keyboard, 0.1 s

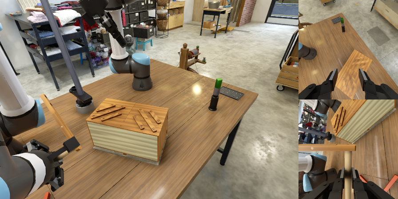R -265 384 281, -18 69 70, 56 66 -50, 15. L -103 151 587, 47 87 14, 28 1 -96, 50. Camera 619, -1 57 82, 100 3 0

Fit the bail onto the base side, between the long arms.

R> d12 r6 w14 i3 q3 l3 x15
